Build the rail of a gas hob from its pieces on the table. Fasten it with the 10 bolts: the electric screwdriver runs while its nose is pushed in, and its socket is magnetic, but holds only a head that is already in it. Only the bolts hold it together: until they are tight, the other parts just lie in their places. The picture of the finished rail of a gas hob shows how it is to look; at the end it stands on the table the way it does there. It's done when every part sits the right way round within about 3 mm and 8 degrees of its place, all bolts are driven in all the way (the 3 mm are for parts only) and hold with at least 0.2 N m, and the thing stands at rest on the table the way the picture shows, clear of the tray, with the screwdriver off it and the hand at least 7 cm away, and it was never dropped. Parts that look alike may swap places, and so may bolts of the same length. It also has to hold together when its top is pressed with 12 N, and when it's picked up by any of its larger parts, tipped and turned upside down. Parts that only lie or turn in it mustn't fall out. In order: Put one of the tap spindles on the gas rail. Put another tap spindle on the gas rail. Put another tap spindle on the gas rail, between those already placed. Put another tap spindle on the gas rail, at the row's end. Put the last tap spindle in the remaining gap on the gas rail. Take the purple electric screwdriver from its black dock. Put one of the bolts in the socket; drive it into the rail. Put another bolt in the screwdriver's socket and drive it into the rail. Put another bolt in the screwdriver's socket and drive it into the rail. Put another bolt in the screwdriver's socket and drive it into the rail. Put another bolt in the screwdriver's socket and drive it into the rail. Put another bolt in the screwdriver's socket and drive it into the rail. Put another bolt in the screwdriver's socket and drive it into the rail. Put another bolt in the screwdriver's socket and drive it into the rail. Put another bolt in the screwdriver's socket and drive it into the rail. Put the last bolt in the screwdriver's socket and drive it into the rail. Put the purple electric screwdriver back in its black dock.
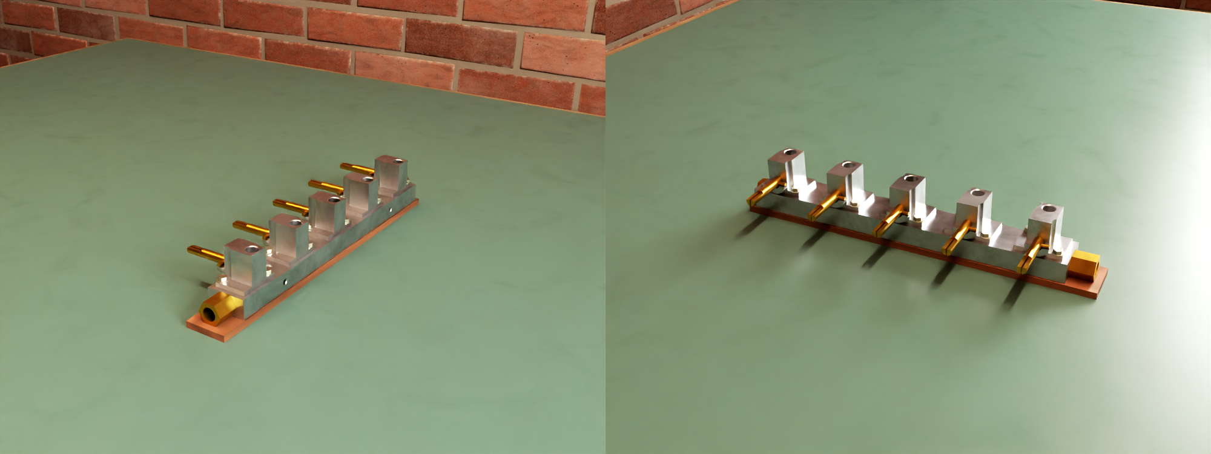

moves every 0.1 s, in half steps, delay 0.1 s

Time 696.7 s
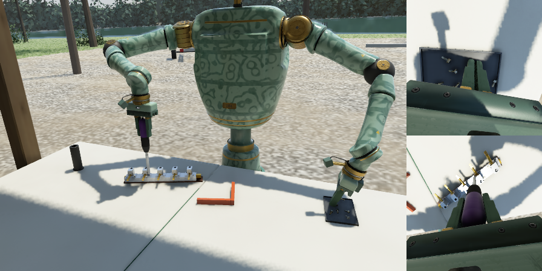C521 R435602531499600498410500543032e400526591 L600650477469594514543500590002e642546512

hold
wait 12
R501504502 L501490502
R501514502 L501476502
R500514500 L485462505495510504500
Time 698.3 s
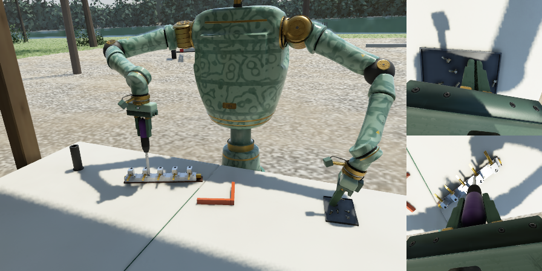C521 R435602531499600498410500543032e400527591 L600649477469594514543500590002e642545512

R500508500 L463456508487524511500
L447462511484530514500
R501508502 L438472516482530514500
L432478516482530514500
